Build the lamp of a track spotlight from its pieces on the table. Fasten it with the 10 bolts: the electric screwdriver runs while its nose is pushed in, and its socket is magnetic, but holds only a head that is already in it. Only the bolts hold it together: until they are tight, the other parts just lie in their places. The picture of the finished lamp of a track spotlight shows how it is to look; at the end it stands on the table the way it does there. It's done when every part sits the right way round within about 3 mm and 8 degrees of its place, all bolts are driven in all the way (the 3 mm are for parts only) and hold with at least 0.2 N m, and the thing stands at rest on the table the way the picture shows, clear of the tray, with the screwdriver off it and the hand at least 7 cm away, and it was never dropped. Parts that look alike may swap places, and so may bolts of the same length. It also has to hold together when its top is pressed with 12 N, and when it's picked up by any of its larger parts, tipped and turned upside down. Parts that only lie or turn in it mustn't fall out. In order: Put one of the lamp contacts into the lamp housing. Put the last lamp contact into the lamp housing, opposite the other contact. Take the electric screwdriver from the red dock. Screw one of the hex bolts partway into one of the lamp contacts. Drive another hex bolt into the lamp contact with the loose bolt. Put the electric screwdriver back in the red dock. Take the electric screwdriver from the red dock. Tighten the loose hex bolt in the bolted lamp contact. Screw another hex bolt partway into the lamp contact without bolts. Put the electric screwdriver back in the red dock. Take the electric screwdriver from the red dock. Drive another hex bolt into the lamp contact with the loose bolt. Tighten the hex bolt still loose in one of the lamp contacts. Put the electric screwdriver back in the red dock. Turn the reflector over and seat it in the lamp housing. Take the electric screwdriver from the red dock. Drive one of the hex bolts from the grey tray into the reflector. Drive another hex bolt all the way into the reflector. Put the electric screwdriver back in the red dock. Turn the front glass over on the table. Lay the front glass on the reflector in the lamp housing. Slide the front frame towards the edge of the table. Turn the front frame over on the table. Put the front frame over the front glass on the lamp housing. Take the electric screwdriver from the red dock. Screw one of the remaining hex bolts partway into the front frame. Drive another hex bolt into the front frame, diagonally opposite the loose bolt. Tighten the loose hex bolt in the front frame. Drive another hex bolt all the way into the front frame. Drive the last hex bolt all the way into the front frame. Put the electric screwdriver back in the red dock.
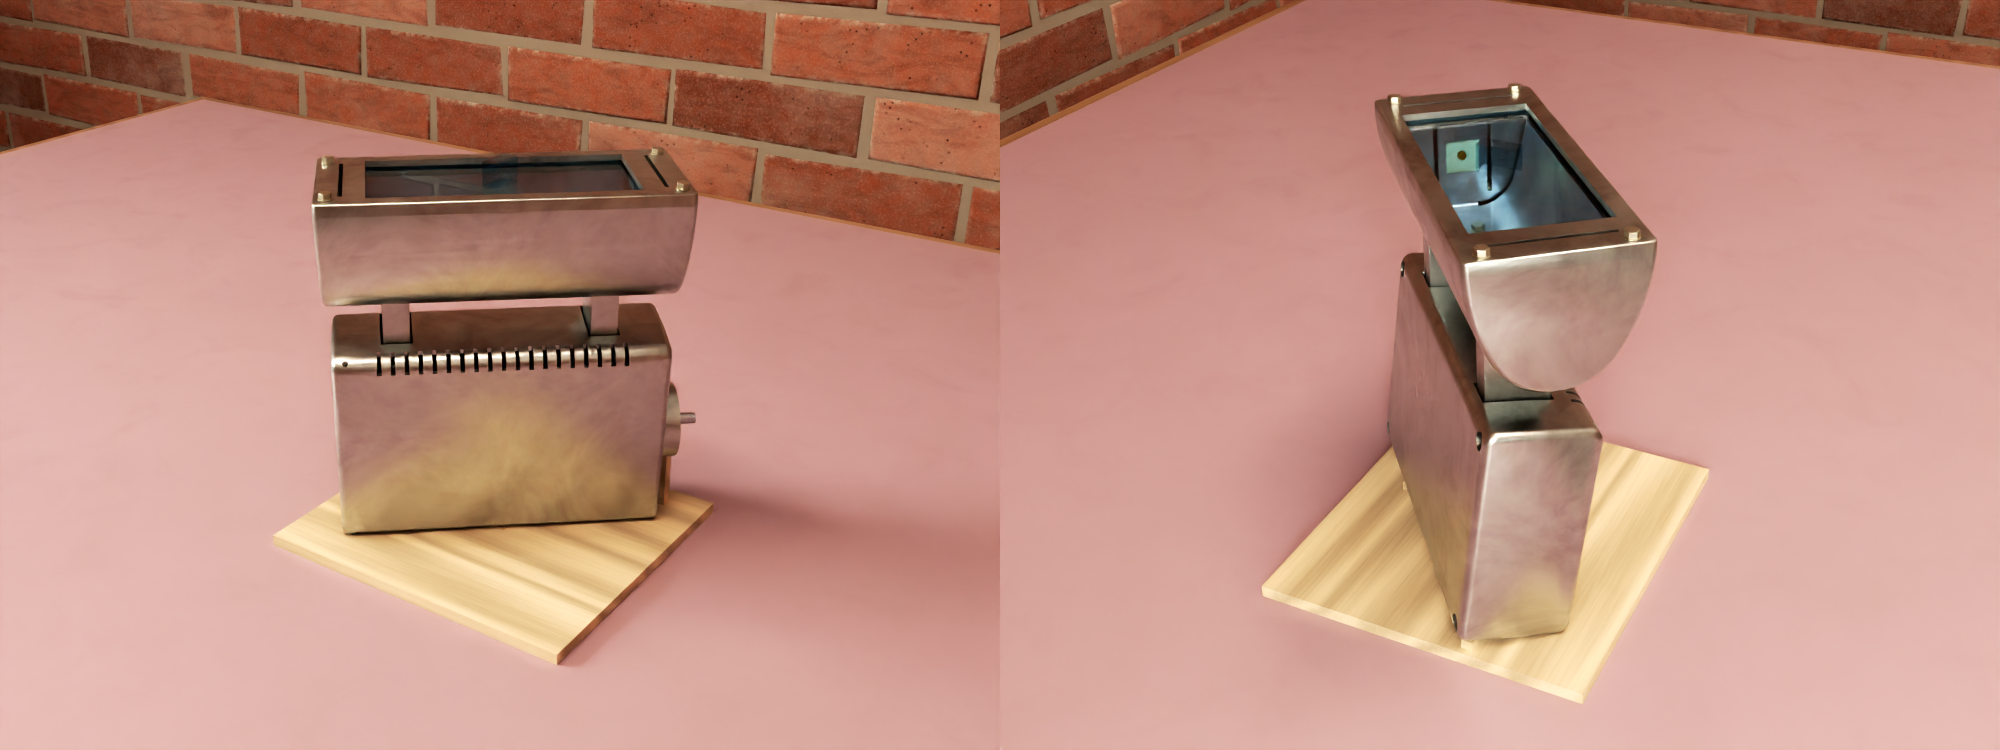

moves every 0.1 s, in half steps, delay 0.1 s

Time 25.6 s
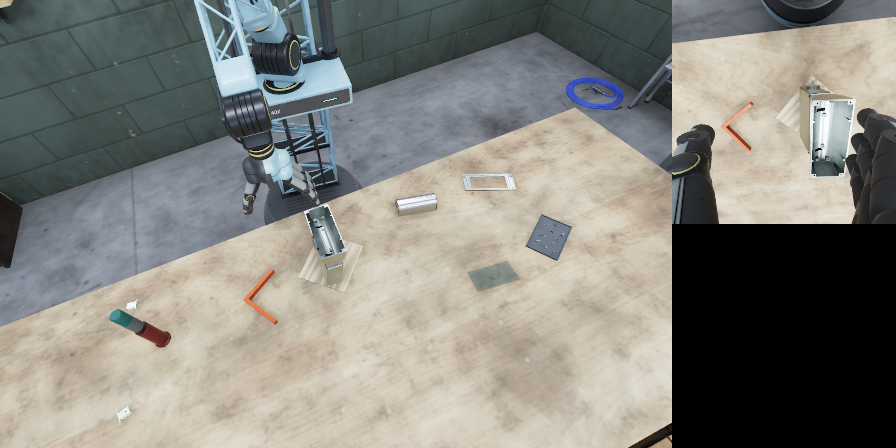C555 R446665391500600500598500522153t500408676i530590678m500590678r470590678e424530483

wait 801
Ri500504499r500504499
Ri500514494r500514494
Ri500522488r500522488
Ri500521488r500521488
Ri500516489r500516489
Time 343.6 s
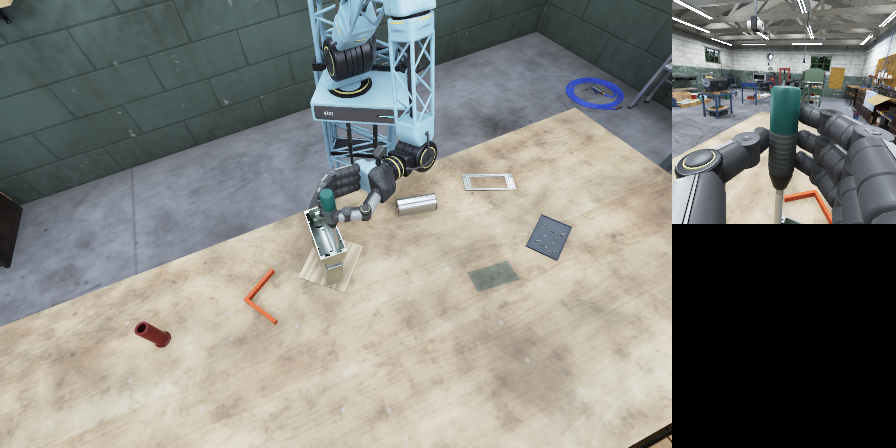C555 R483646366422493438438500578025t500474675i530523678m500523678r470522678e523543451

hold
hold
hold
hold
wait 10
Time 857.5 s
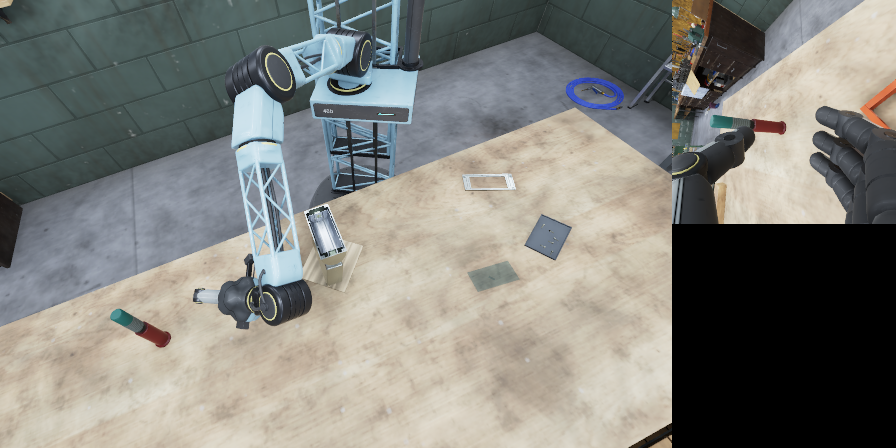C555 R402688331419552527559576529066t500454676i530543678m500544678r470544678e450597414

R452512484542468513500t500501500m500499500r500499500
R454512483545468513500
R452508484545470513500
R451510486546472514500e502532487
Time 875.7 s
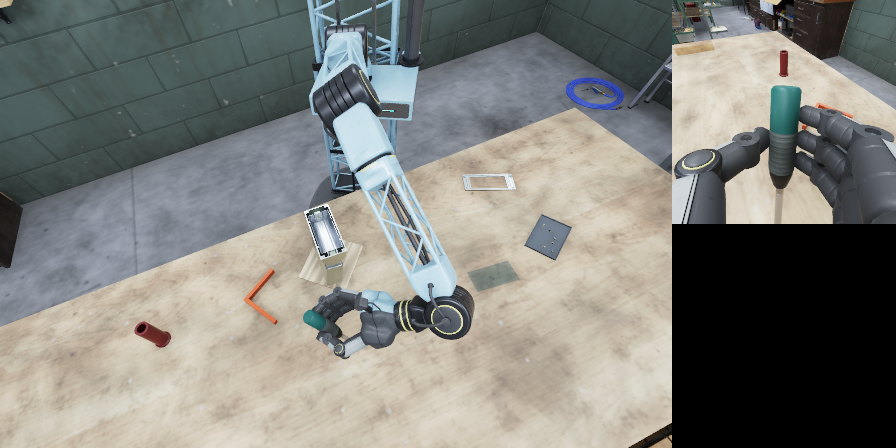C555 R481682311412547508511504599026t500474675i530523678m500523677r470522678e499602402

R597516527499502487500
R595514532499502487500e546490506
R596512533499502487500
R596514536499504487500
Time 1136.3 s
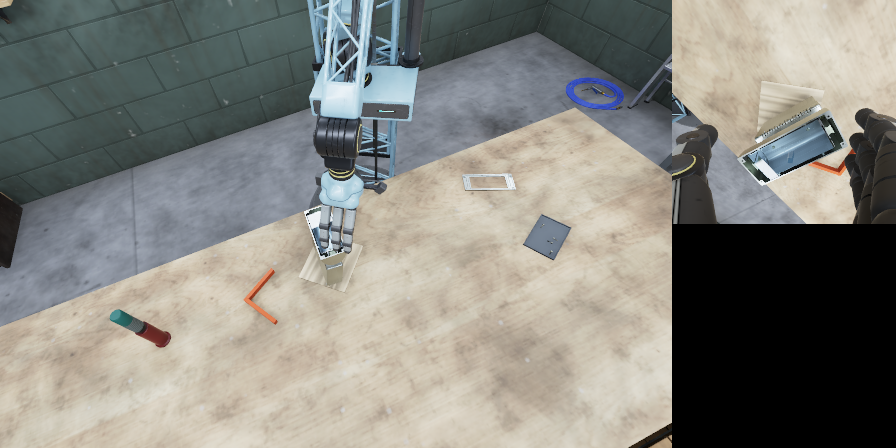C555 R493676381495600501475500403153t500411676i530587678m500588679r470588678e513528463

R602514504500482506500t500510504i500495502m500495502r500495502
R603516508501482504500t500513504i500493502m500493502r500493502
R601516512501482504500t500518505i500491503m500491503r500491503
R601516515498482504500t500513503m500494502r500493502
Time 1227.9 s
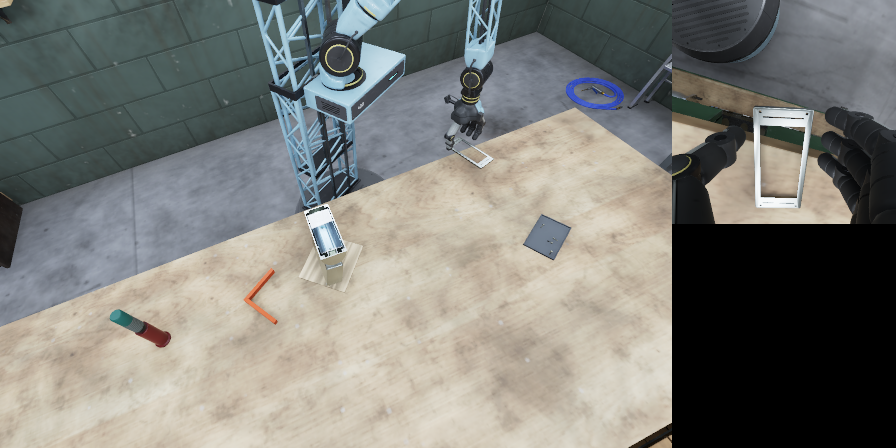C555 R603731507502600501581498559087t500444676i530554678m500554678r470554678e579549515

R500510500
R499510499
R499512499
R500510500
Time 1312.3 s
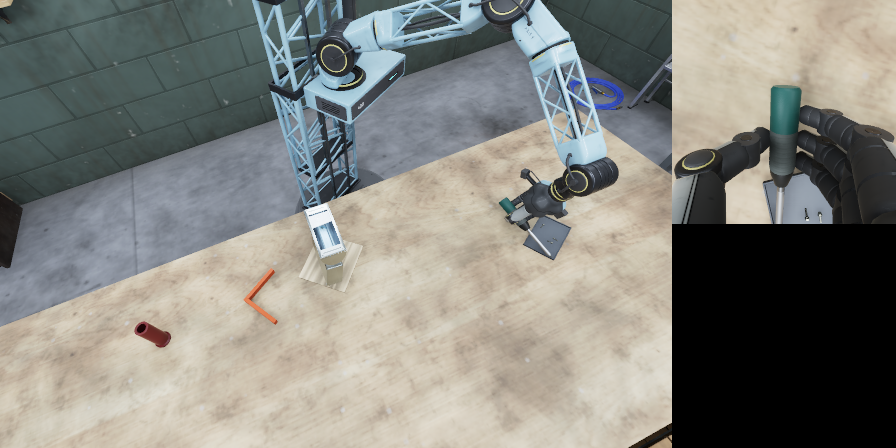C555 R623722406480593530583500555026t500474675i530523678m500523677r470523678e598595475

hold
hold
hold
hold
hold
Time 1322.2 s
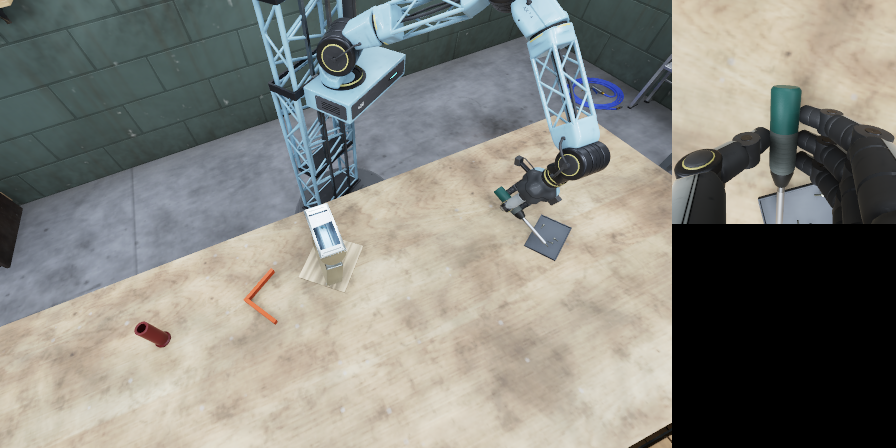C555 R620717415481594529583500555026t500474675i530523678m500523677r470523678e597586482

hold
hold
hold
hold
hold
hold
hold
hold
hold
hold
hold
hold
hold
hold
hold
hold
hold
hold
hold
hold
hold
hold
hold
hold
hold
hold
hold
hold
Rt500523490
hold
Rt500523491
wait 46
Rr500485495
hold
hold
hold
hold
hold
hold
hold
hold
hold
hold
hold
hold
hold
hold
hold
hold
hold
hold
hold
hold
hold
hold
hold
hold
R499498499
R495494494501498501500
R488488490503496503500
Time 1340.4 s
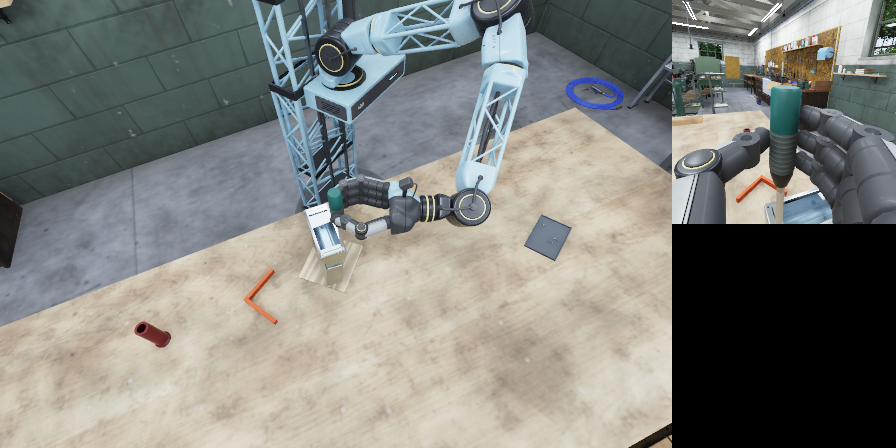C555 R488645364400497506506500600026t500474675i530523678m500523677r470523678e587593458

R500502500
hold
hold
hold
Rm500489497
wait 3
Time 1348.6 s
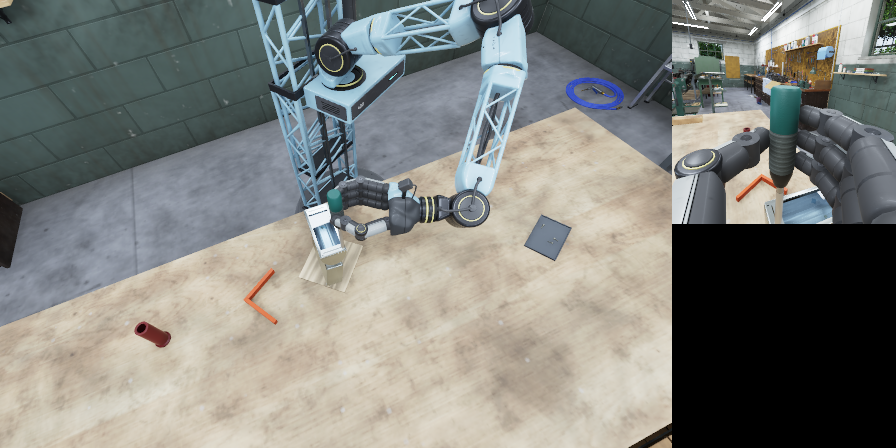C555 R488646364400497506506500600026t500474675i530523678m500523678r470523678e587593458

R500502500
R500502500
R500502500
R500502500
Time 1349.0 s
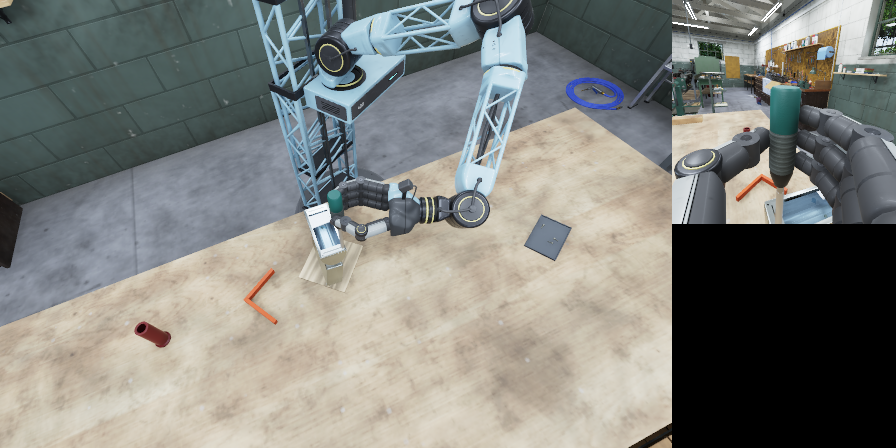C555 R488647364400497506506500600026t500474675i530523678m500523678r470523678e587594457

R500502500
R500502500
R500502500
R500504500
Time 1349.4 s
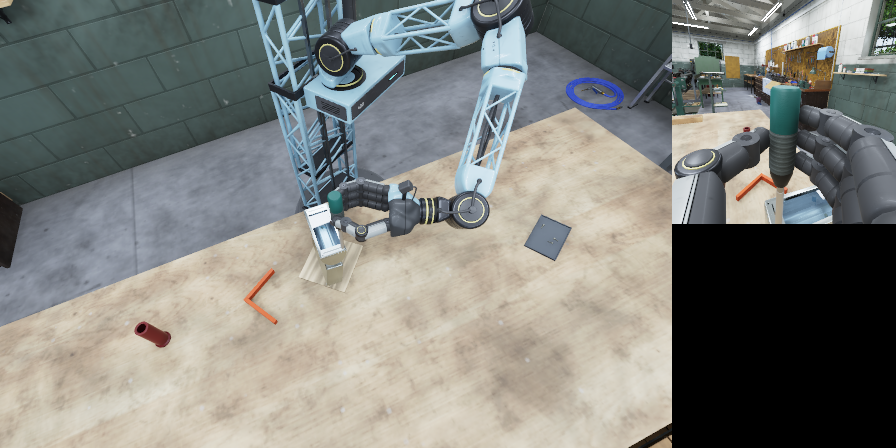C555 R488647364400497506506500600026t500474675i530523678m500523678r470523678e587594457

R500504500
R500504500
hold
R500502500
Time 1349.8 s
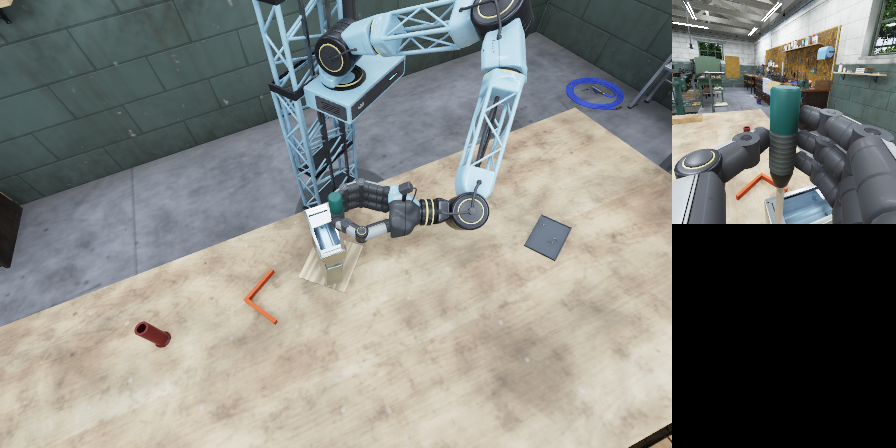C555 R488648364400497506506500600026t500474675i530523678m500523678r470523678e587595457

hold
hold
R500500500
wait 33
R500502500
R500506500
hold
R499506499
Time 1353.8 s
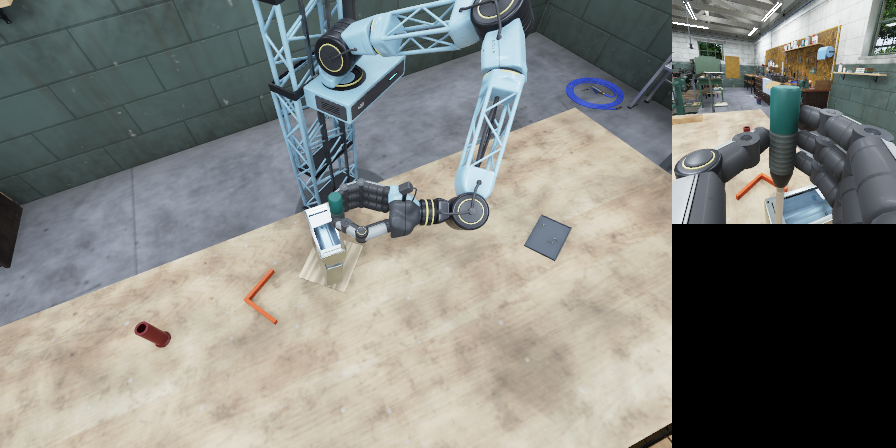C555 R488649364400496506506500600026t500474675i530523678m500523678r470523678e587595457

hold
hold
hold
hold
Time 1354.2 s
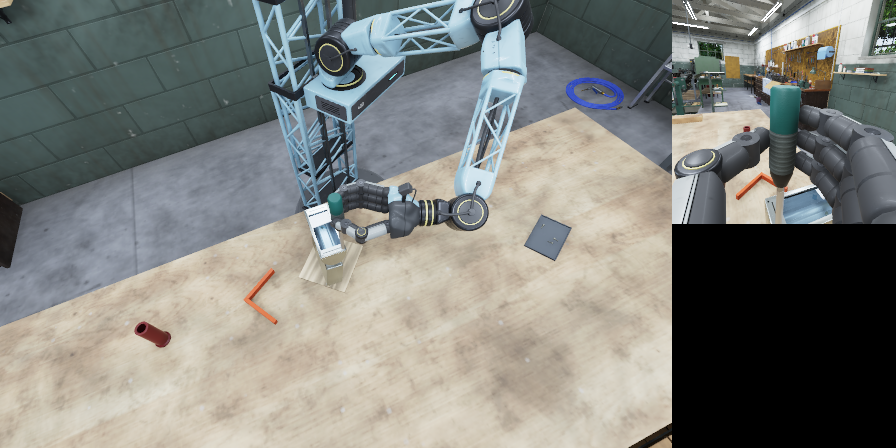C555 R488649364400496506506500600026t500474675i530523678m500523678r470523678e587595457

R500504500
hold
hold
R500504500
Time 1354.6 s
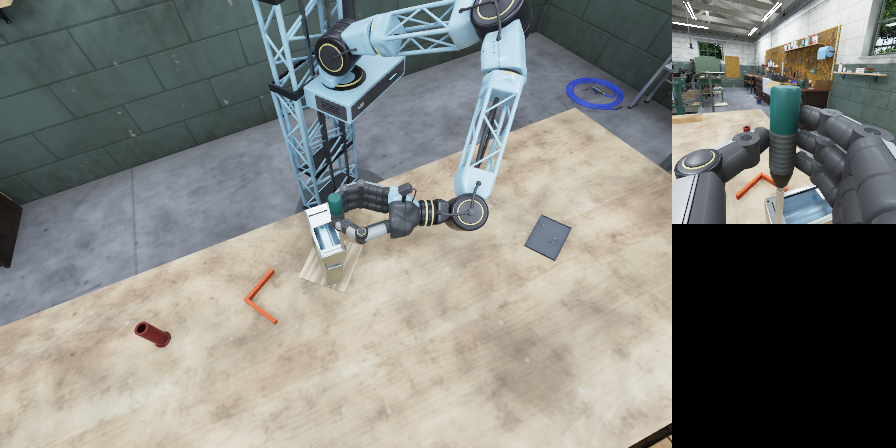C555 R488649364400497506506500600026t500474675i530523678m500523678r470523678e587595457

hold
hold
R500504500
hold
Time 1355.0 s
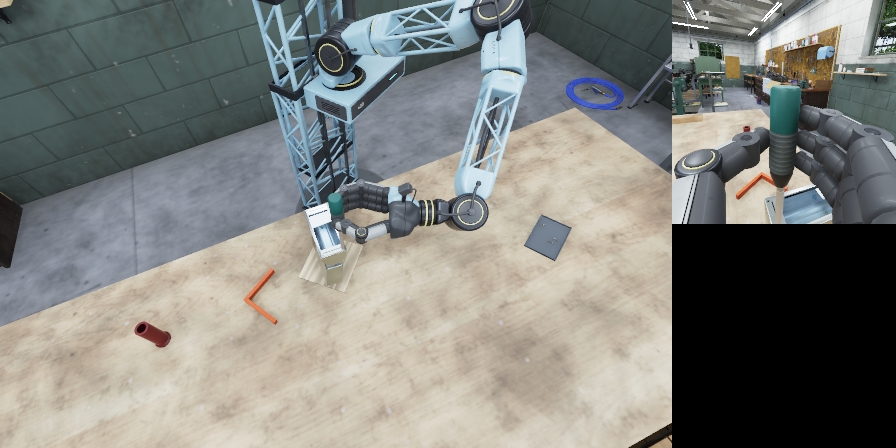C555 R488649364400497506506500600026t500474675i530523678m500523678r470523678e587595457

R500506500
hold
hold
hold
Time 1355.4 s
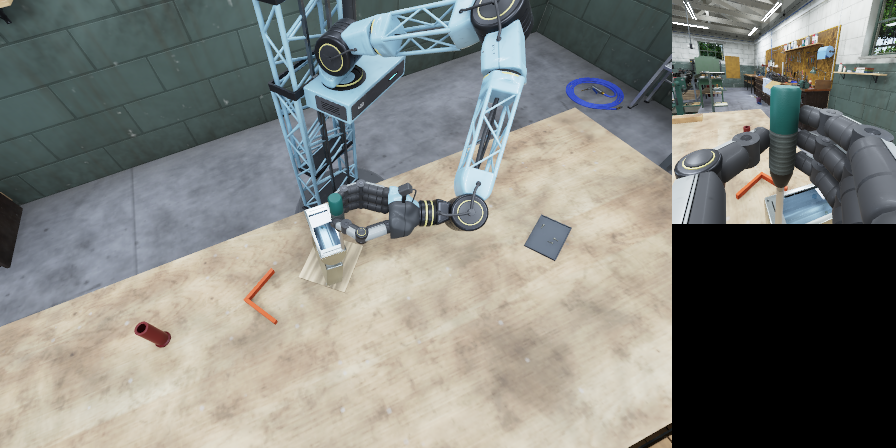C555 R488649364400496506506500600026t500474675i530523678m500523678r470523678e587595457

hold
hold
hold
hold
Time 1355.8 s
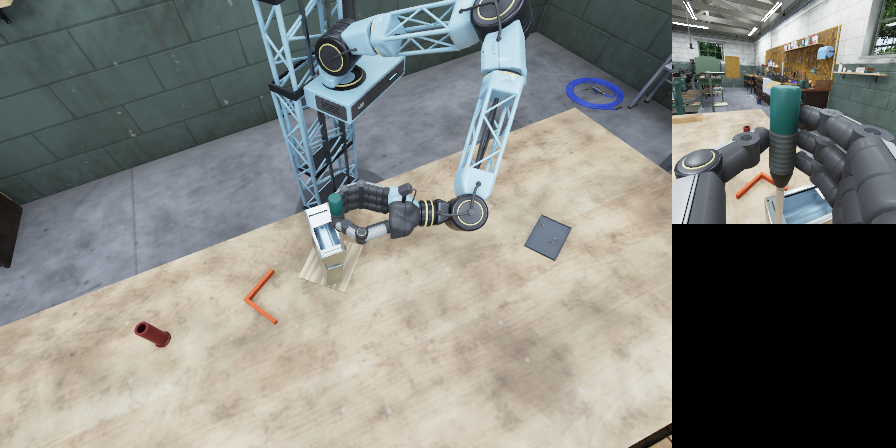C555 R488649364400496506506500600026t500474675i530523678m500523678r470523678e587595457

Re422410460
R500502500
hold
hold
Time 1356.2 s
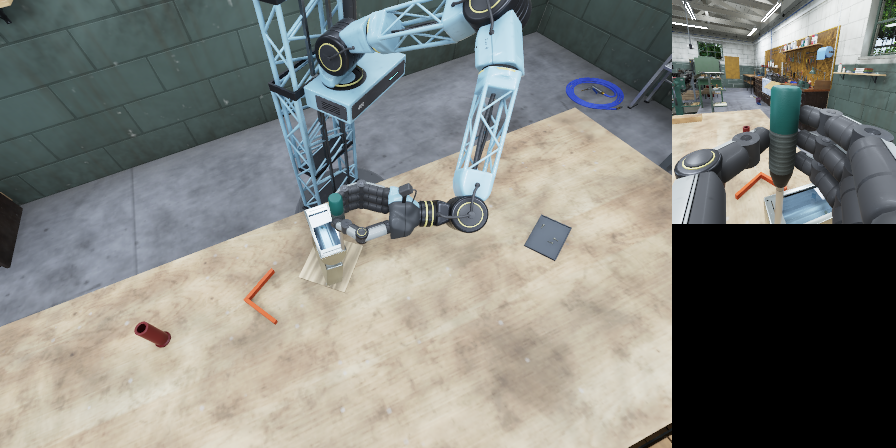C555 R487649364400497506506500600026t500474675i530523678m500523678r470523678e578584452

hold
hold
Rm500489496
hold
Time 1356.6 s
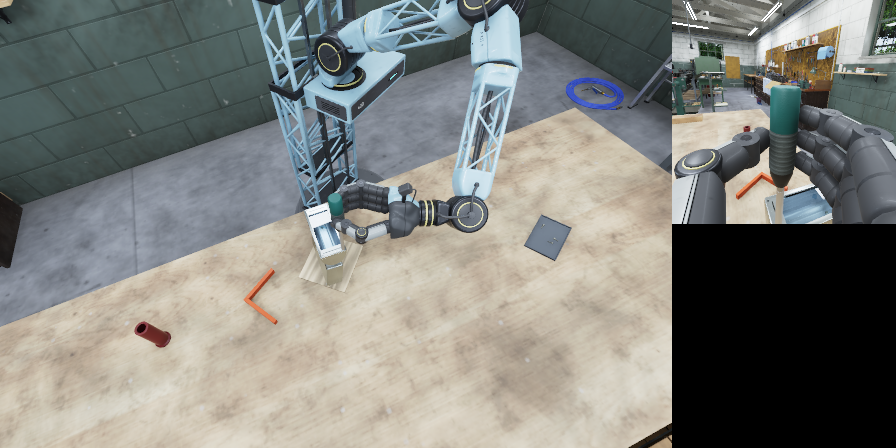C555 R488649364400496506506500600026t500474675i530523678m500523678r470523678e578584452

hold
hold
hold
hold
hold
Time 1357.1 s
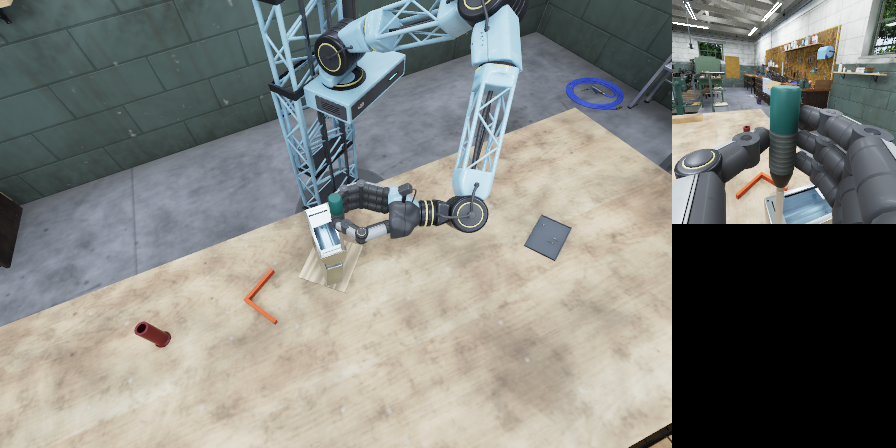C555 R488649364400496506506500600026t500474675i530523678m500523678r470523678e578584452

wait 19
R499500499
R499498499
R500494500
R500486500
R500476500
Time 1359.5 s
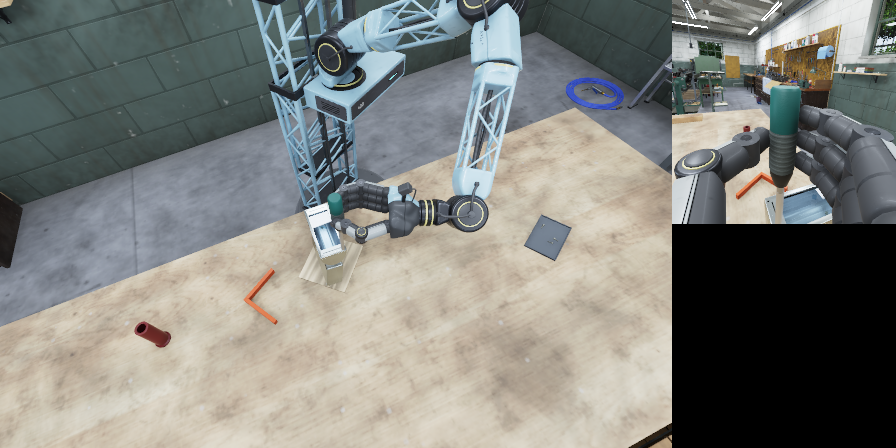C555 R488648364400497505505500600026t500474675i530523678m500523678r470523678e577583452

R500468500
R504464499500500497500
R513464499499500496500
R524470502495500494500
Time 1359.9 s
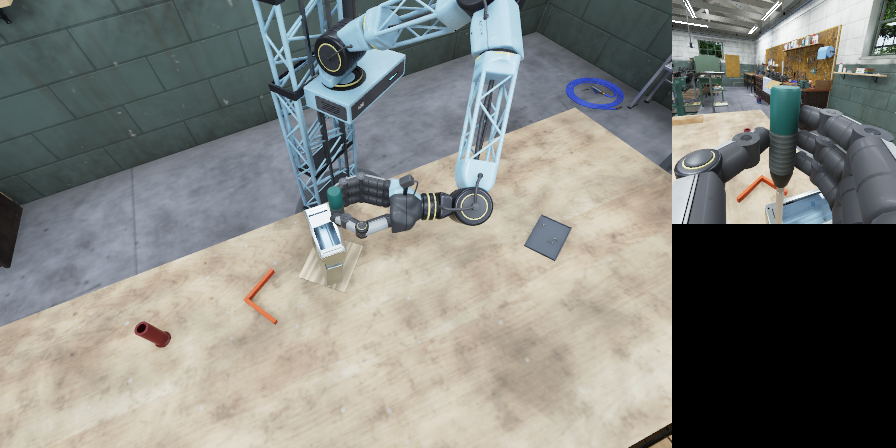C555 R489641364400499505505501600026t500474675i530523678m500523678r470523678e576577454

R538484503492500491500
R552498500491500487500
R564510501489498483500m500489497
R575526504487500480500
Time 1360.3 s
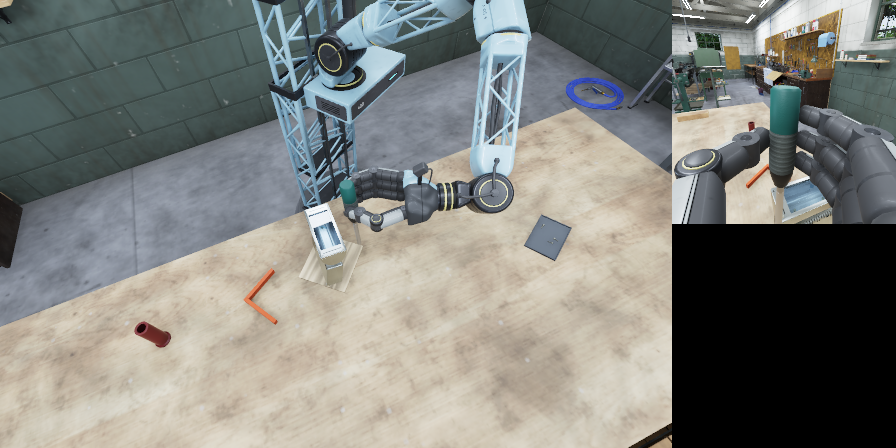C555 R500641364400509505505507600026t500474675i530523678m500523678r470523678e576573459

R585536506485500478500
R589542507484502477500i500487495e514500517
R590542509485502475500
R590542512485504475500
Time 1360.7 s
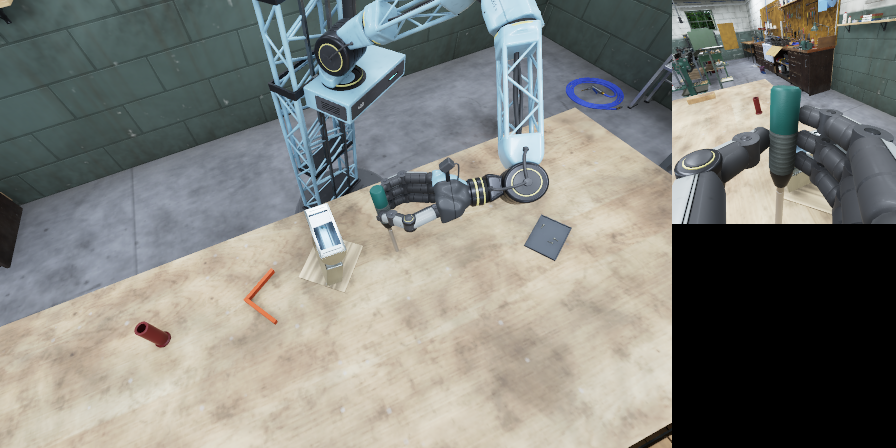C555 R519650366403526503508517598026t500474675i530523678m500523678r470523678e578572462

R589542513485506475500
R589542516487506474500
R587544520487506474500
R587542523487508474500e508498514
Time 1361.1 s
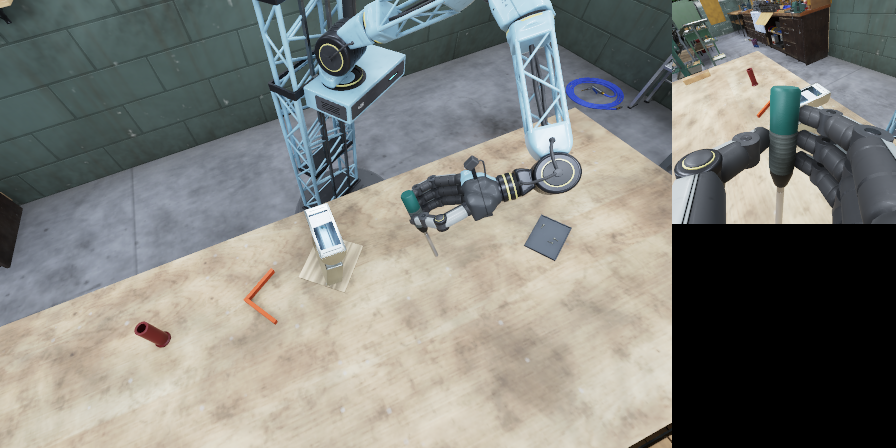C555 R538659369410543503516526595026t500474675i530523678m500523678r470523678e580572465

R585542524488510476500
R585544527490510474500
R582546530490510474500
R582544533490512474500
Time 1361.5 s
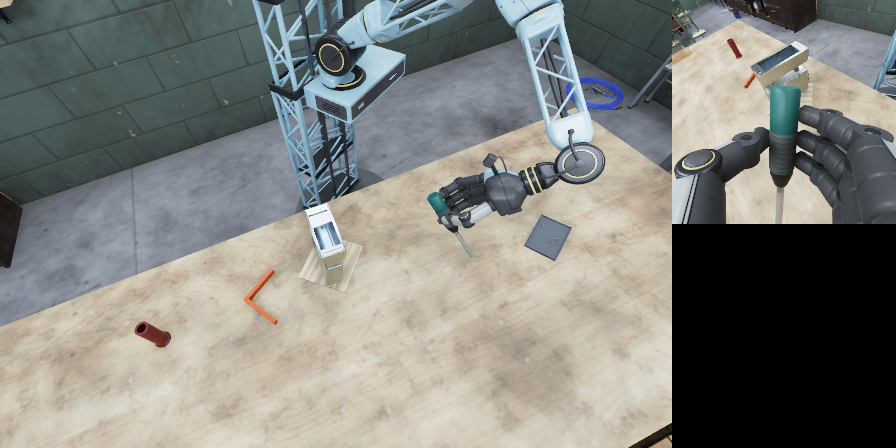C555 R557670375419559505527530591026t500474675i530523678m500523678r470523678e581572467

R582542535491514476500e508500514
R581542537491514476500
R579542538492514477500
R578542540494514476500
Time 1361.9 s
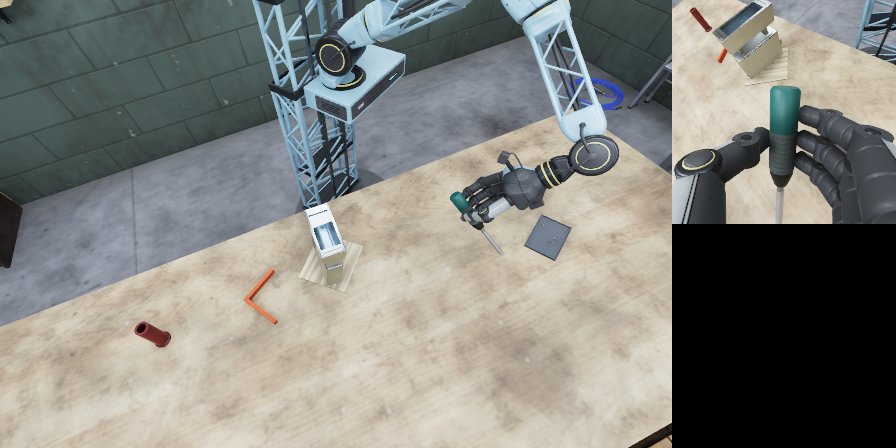C555 R575679383431572508541530586026t500474675i530523677m500523678r470523678e583572470

R576542544494516476500
R575542548495518477500e507498513
R573542549498518477500
R575544551498518477500
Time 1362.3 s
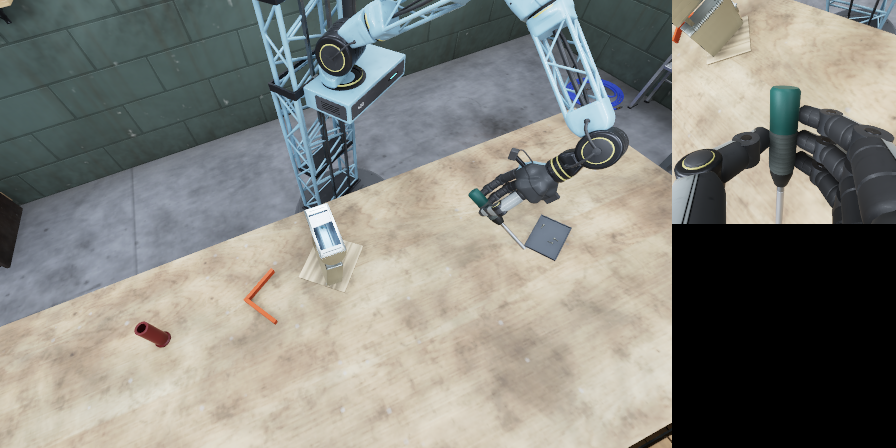C555 R592689393445583513556525579026t500474675i530523677m500523678r470523678e585572473

R572544553498518477500e505498514
R570542555499520479500
R569544556499520479500
R566544559501520480500
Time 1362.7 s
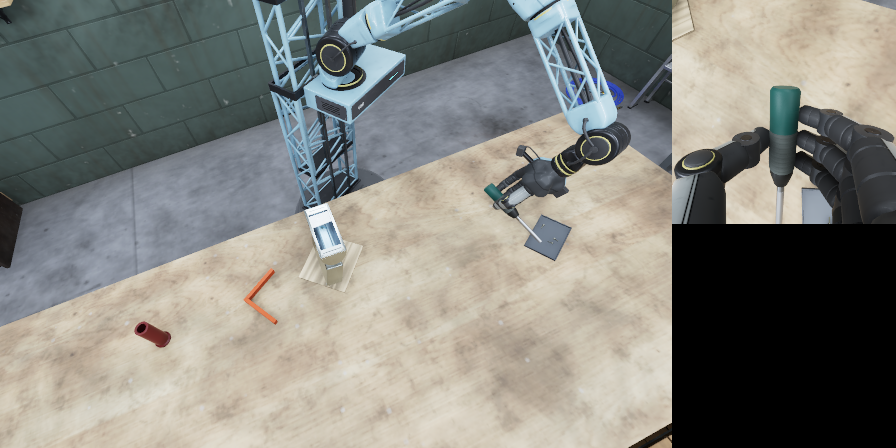C555 R608699405460590518570517570026t500474675i530523677m500523678r470523678e586573475

R563542559502520482500i500488496e507500510
R562542557502520482500
R553544551503518483500
R545544543503516486500
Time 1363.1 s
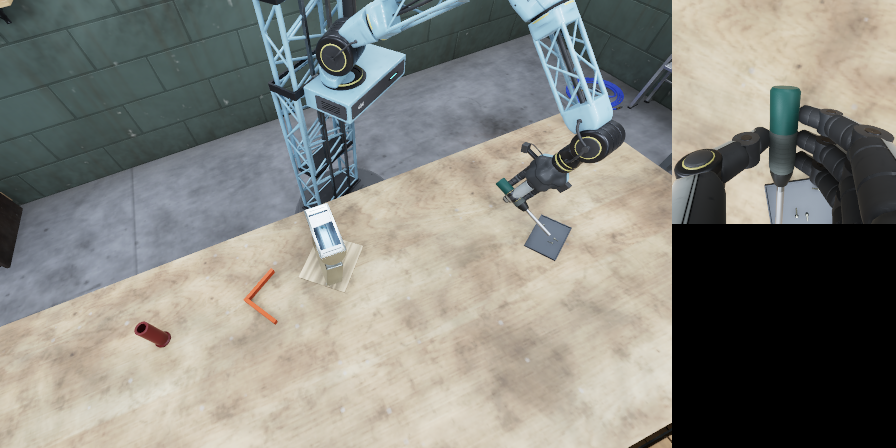C555 R622709418475594524580506559026t500474675i530523677m500523678r470523678e588574477

R537544531503512489500
R528540521502510490500e510518499
R518532511
R511526503500504497500
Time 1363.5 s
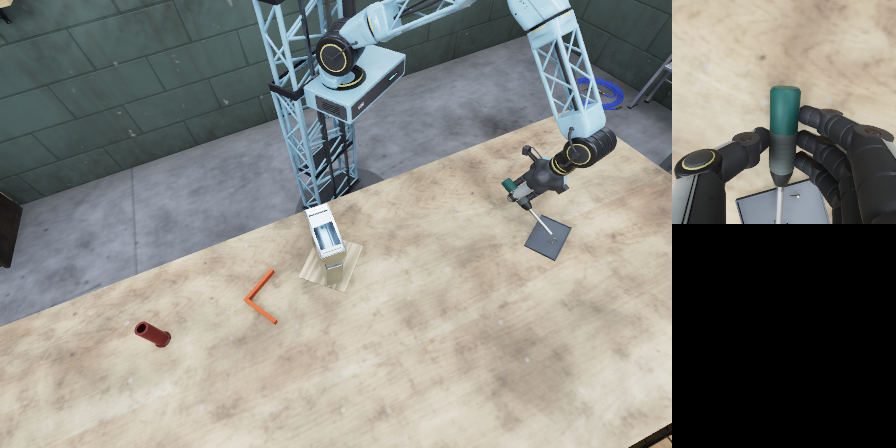C555 R629718423482594527585501553026t500474675i530523677m500523678r470523678e590578476

R506520497500502497500
R502512496
R500506497
R500502500
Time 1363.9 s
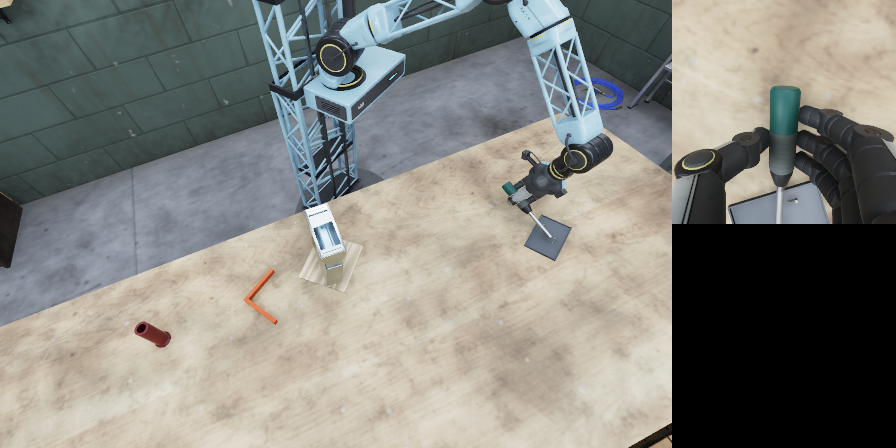C555 R630721422483595528585500552026t500474675i530523677m500523678r470523678e591581475

hold
hold
hold
hold
R500498500
hold
hold
hold
hold
hold
hold
hold
Rm500488496
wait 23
Ri500489497
hold
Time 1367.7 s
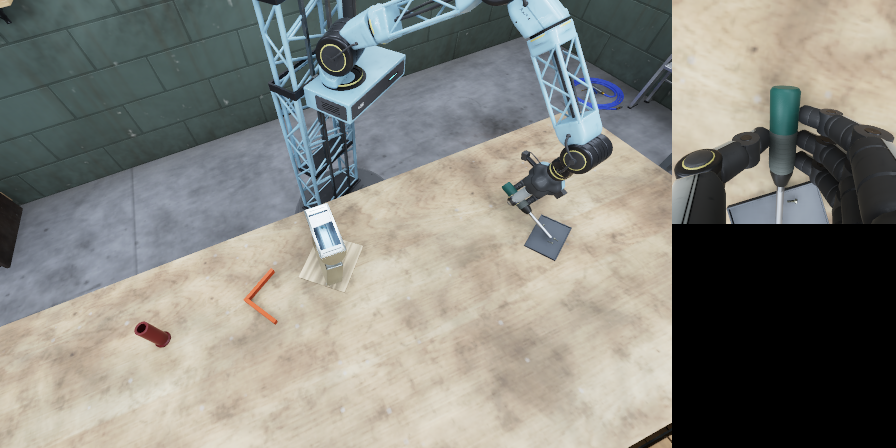C555 R630722422483595528585500552026t500474675i530523677m500523678r470523678e591581475

hold
Ri500488496
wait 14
R502498496
R502500493497498500500
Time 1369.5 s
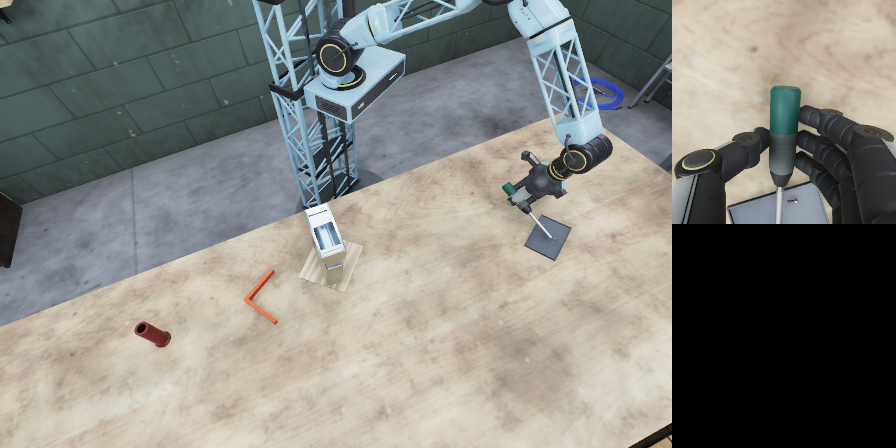C555 R630722422483595528585500552026t500474675i530523678m500523678r470523678e591581475

R502502490
R503504489499498499500
R503506492
R506506497499500499500
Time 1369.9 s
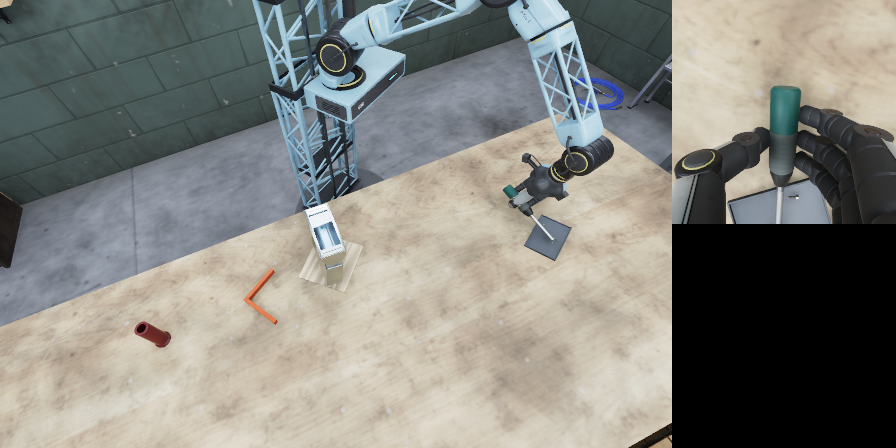C555 R631723420483595526584500553026t500474675i530523678m500523678r470523678e591582474

R508502503
R508500506
R505500506
R505498506
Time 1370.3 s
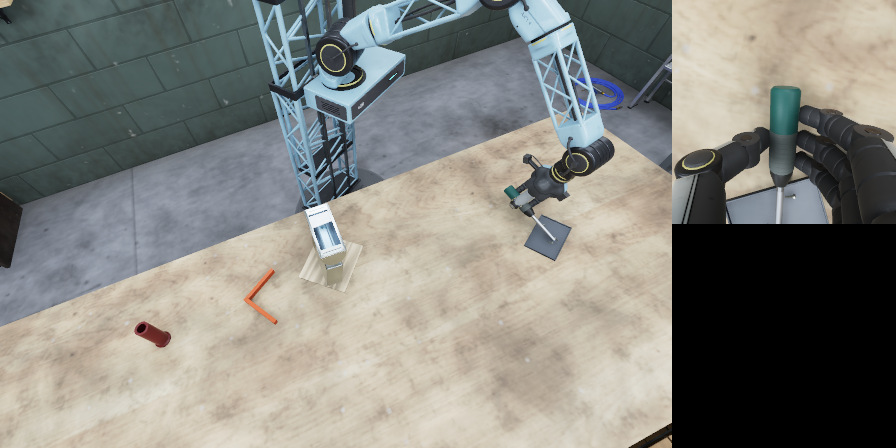C555 R632724421484595526585500553026t500474675i530523678m500523678r470523678e592583474

hold
R501496501
R499492501
R496488504
